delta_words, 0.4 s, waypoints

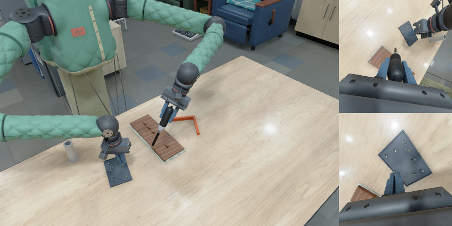R -224 881 719, 14 99 -1, -99 14 9, 3. L -30 719 815, -43 87 -23, -85 -30 44, 32. Base. Camera 1693, -2 65 76, 100 2 0

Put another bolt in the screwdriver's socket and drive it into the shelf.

R right 23 up 8 away 17 tipnear 7 ccw 26 tipright 11 close 2 L right 6 up 7 near 12 tipaway 14 ccw 20 tipleft 6 close 32 B500500500
